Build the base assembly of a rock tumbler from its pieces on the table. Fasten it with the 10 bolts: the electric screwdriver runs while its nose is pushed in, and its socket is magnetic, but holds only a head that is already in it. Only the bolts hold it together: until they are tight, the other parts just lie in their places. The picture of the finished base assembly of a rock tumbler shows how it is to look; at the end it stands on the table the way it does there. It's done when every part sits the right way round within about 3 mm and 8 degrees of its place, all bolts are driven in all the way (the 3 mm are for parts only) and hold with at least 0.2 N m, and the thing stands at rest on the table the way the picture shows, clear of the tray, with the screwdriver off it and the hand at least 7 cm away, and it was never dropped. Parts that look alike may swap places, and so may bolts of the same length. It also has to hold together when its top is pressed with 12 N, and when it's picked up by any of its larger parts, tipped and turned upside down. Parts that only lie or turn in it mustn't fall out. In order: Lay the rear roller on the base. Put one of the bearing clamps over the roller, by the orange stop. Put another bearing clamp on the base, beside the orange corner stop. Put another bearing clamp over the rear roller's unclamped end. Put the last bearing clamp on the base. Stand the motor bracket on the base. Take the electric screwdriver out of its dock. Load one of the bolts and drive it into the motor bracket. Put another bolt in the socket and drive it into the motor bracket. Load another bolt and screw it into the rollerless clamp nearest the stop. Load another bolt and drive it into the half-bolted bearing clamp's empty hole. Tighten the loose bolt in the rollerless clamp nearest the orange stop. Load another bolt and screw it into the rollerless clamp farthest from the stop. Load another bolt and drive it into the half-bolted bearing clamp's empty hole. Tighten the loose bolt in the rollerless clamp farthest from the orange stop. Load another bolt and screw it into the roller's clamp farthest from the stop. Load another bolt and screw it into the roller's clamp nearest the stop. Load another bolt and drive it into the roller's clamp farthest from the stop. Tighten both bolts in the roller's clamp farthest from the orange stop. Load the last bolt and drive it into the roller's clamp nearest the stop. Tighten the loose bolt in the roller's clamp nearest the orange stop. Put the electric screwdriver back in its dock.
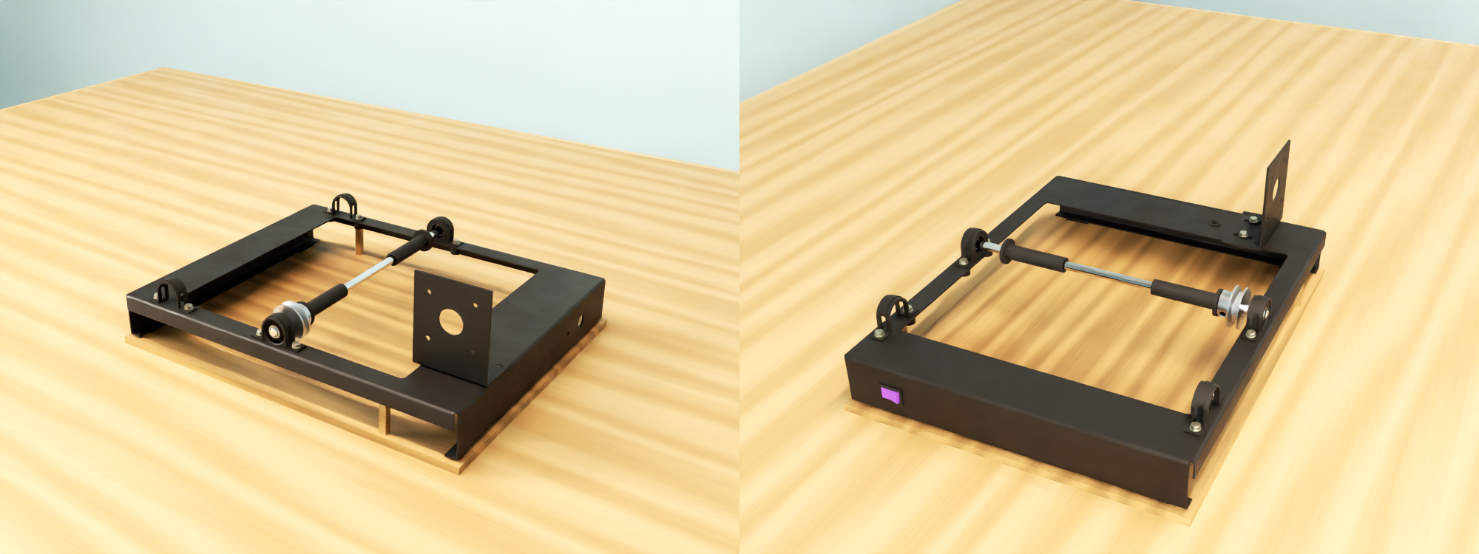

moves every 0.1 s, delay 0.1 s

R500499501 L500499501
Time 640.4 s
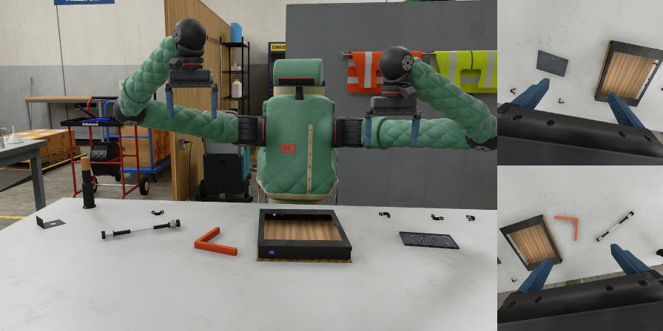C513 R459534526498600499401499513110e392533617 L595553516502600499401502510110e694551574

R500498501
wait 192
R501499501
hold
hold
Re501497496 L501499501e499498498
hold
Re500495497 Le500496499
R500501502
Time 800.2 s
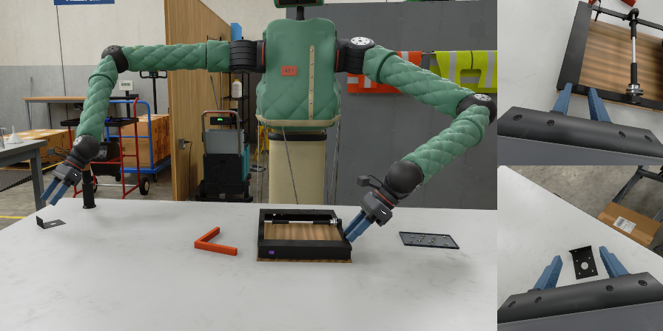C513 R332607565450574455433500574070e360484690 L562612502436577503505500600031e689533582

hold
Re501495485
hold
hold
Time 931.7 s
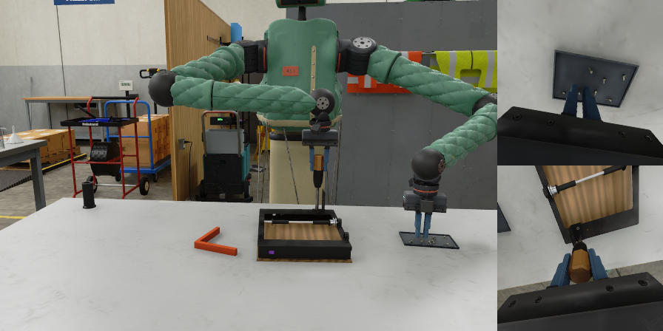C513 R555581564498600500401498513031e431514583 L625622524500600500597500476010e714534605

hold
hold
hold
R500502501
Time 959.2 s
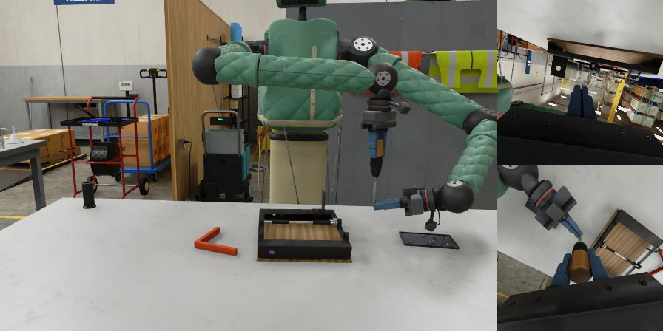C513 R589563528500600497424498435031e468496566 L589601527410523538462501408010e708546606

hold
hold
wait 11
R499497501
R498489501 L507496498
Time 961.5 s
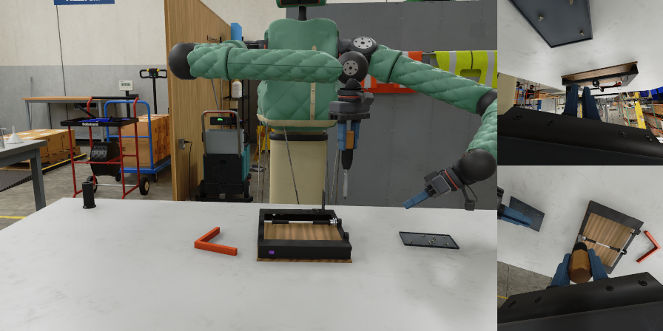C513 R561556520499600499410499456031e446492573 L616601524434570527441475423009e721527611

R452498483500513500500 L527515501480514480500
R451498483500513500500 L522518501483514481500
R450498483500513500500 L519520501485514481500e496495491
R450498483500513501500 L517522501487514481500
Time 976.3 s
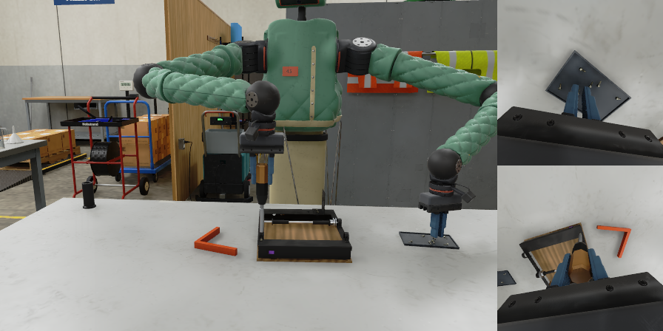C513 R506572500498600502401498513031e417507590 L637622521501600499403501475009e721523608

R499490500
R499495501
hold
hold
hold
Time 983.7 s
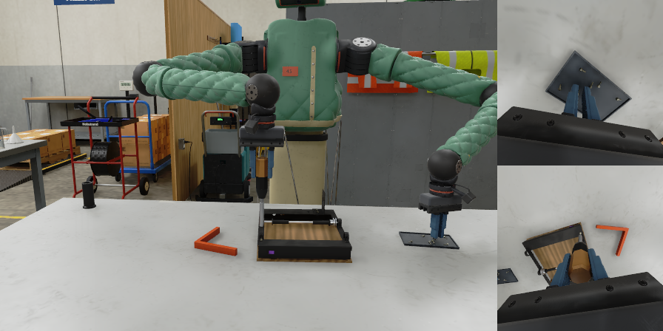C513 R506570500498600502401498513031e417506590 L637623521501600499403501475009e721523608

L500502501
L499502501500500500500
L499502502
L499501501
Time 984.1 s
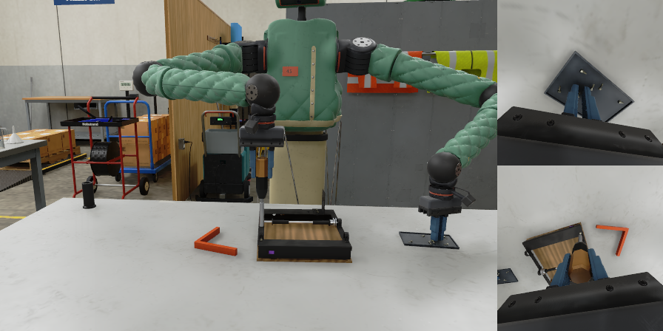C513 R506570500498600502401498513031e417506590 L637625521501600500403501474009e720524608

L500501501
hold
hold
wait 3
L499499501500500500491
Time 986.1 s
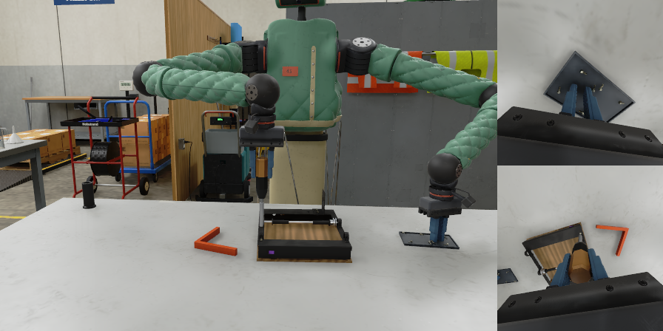C513 R506570500498600502401498513031e417506590 L637625521501600500403501474010e720524608

hold
hold
hold
hold
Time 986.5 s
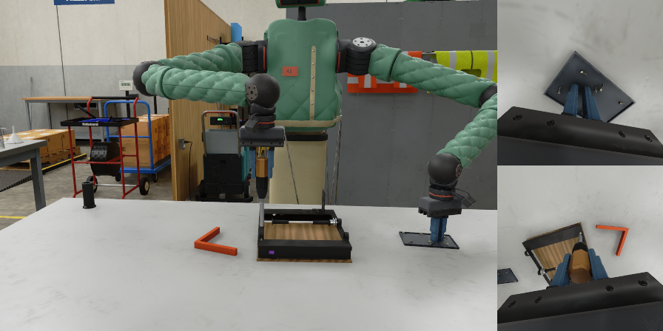C513 R506570500498600502401498513031e417506590 L637625521501600500403501474010e720524608

hold
L499499501
L499496501e495499494
L499493501
L499491501
L499492503
L499493502
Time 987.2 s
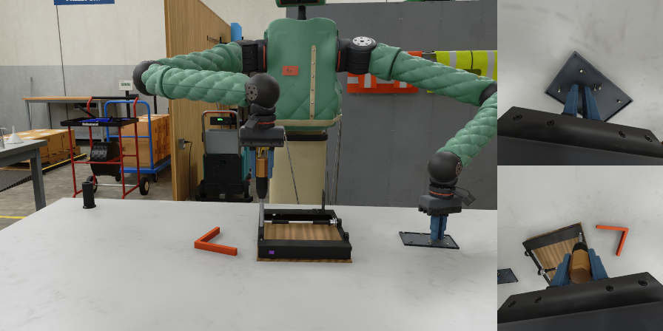C513 R506570500498600502401498513031e417505590 L637623521501600500403501474010e721522608

hold
hold
hold
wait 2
L499494501500502499500
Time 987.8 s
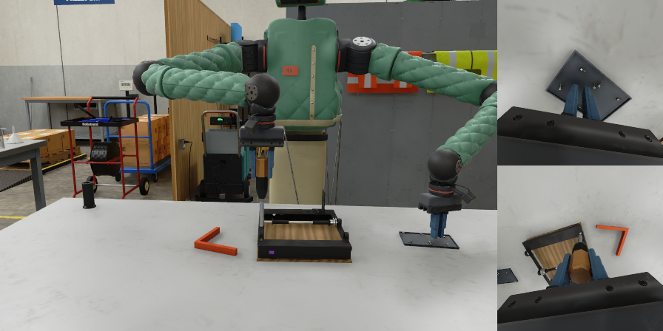C513 R506570500498600502401498513031e417505590 L637622522501600500403501474010e721522608

L498483501500506499500
L497473502499512500500
L495468503499518500500
L494470505500519500512
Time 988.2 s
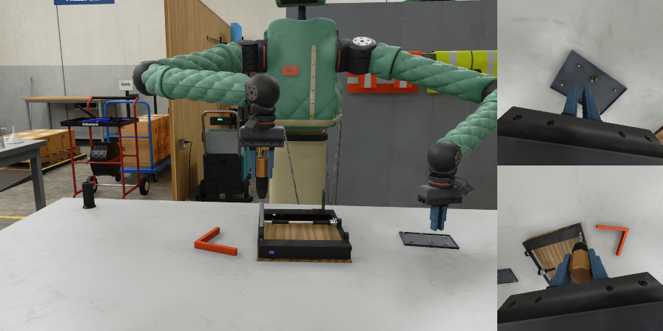C513 R506570500498600502401498513031e417505590 L636613522501600499400501491010e723519608

L495478504501515500500
L496486504500510500537
L497493503500506500500
L498497503500504500529
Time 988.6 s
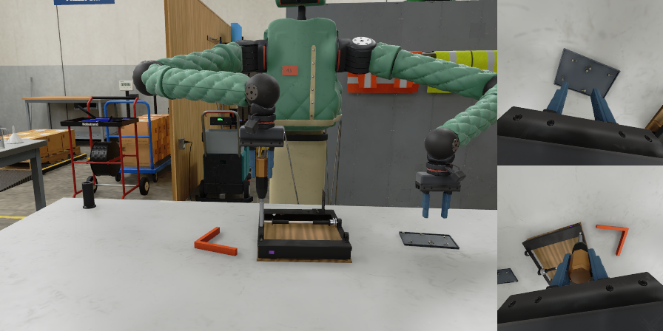C513 R506570500498600502401498513031e418505590 L634607523501600499400501507047e723516609

L497498503
L496499503500502500529
L496499504500503500500
L495500505500505500507
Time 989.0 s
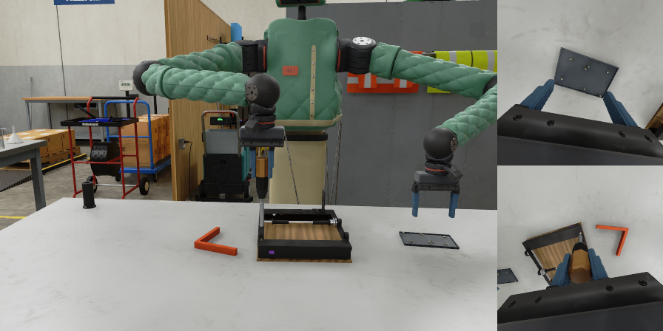C513 R506570500498600502401498513031e417505590 L633607524501600499401501511097e723517608

L493502505500506500500
L493504505500506500500
L496502503500504500500
L498499502e495501492
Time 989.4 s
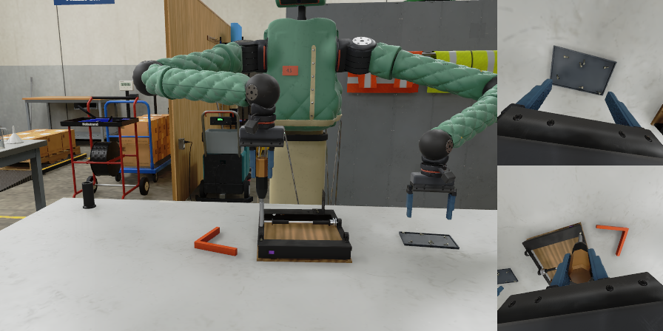C513 R506570500498600502401498513031e417505590 L630609526501600499402501519100e723517608

hold
hold
hold
hold
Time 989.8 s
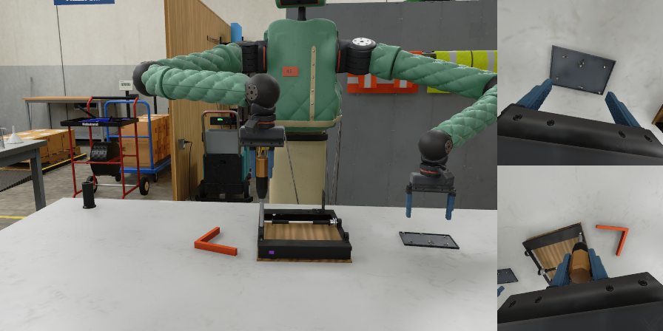C513 R506570500498600502401498513031e417506590 L630609526501600499402501519100e723517607

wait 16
L500497500500503500497
L502495497500512500507
L504493493499520500490
L505493492499522499477
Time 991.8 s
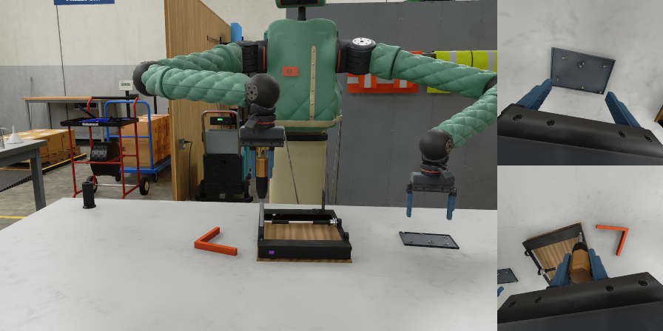C513 R506570500498600502401498513031e417506590 L631608525501600499405501530097e723516607

L505495493500521499460
L504498494500518500460
L504499494500516500460
L504499494500517500471
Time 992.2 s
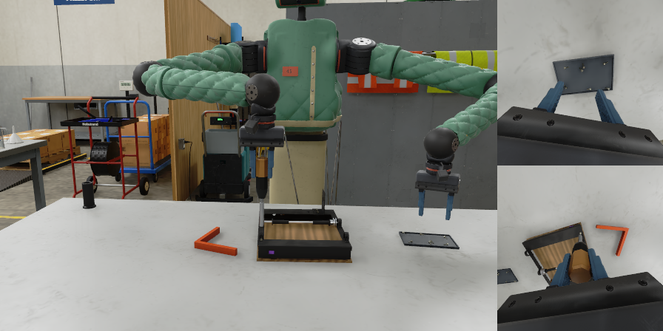C513 R506570500498600502401498513031e417506590 L633607521501600498418502557043e722515606

L503501495500520500477e493500490
L503505495500526500500
L503508494500531500500
L503512495500534500500
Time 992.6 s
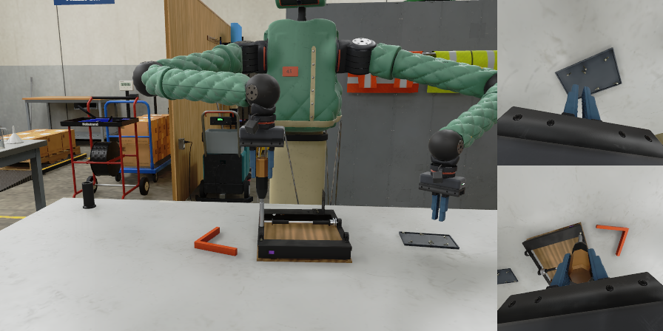C513 R506570500498600502401498513031e417506590 L634609519501600499441501581009e721515605

L502514497499535500500
L503515498499536500500e491504490
L503515497499536500500
L502514496500534500500
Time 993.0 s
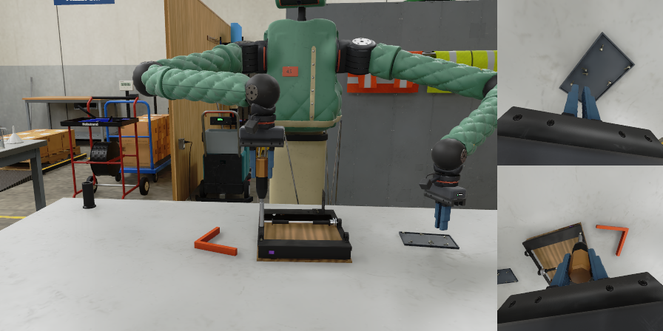C513 R506570500498600502401498513031e417506590 L635616517500600499489501599009e720515603

L501513497500530500500
L500509498500522500500
L500506500499515499500
L500502501499507499500
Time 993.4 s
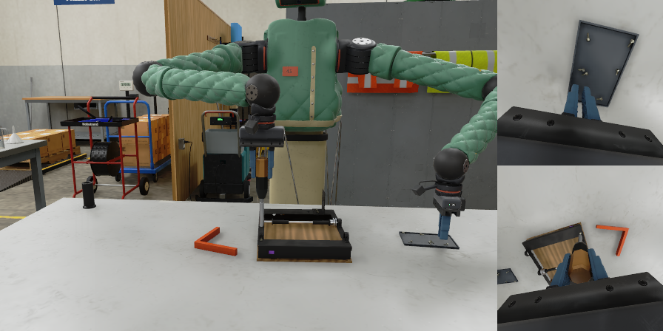C513 R506570500498600502401498513031e417506590 L636621516499600499527501596009e718517602

hold
L499498501500500500500
hold
hold
hold
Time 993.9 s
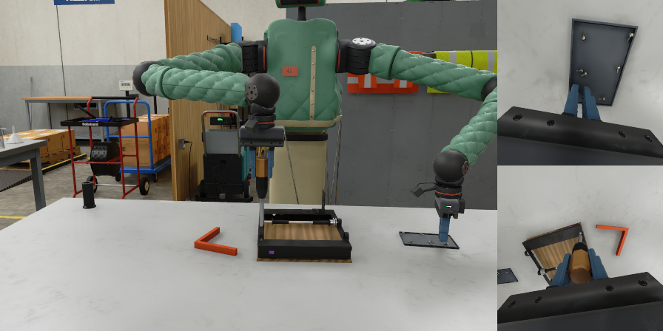C513 R506570500498600502401498513031e417506590 L636622516500600499531501595009e718517602

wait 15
L499499500
L499502500500499500500
L499503500500498500500
hold
hold
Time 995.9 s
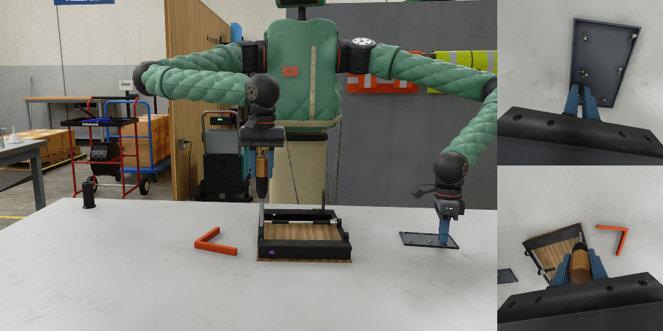C513 R506570500498600502401498513031e417506590 L636623516500600499530501596009e718518601

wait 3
L499499501
L499501500
L499502500
L499502501
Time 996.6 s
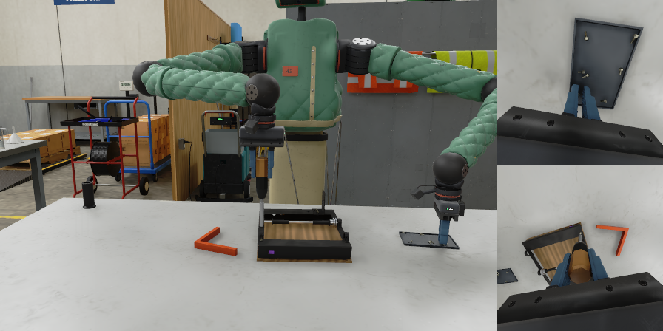C513 R506570500498600502401498513031e417506590 L636624516500600499530501596009e717518601

L499502501
L499502501
hold
L499498501
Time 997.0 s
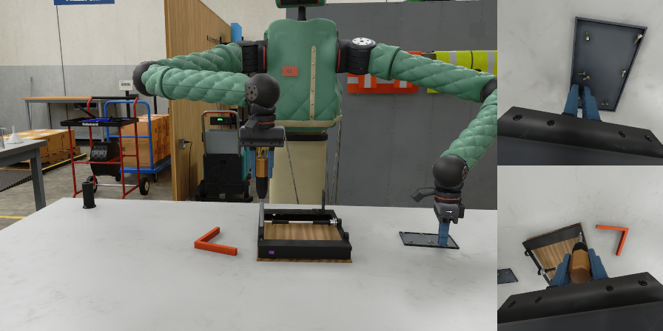C513 R506570500498600502401498513031e417506590 L635625516500600499530501596009e717519601

hold
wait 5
L500498501500500500491
hold
hold
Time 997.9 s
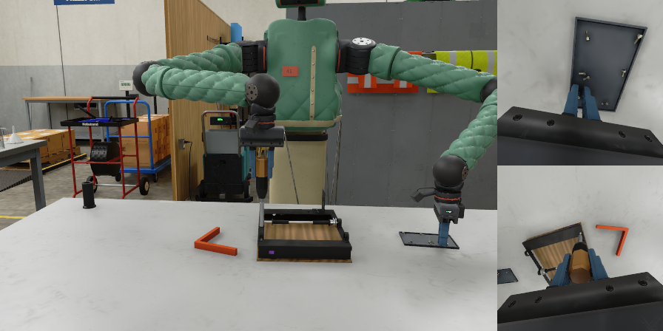C513 R506570500498600502401498513031e417506590 L636625516500600499530501596009e717519601

hold
hold
hold
hold
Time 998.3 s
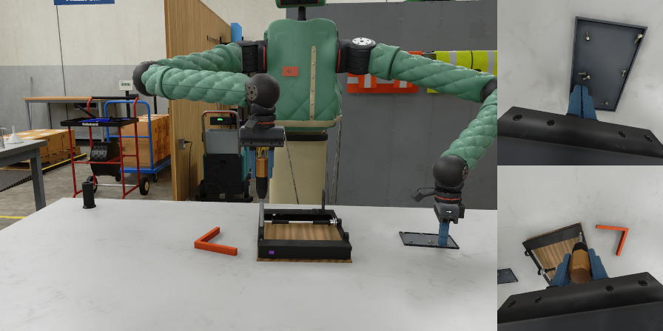C513 R506570500498600502401498513031e417506590 L636625516500600499530501596001e717519601

hold
hold
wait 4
R502491503500502500500 L499492502
R508480504500505500500 L499482502500499501500
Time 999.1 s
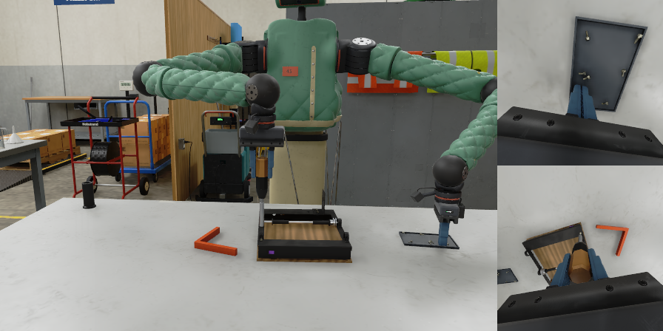C513 R506570500498600502401498513031e417505590 L636625516500600499530501596002e717518601

R517470508499508500500 L496476502501491504500
R527464512499512500500 L492475503504480508500
R536471515500514500500 L488478503507472510500
R544484518500514500500 L487479502509468512500
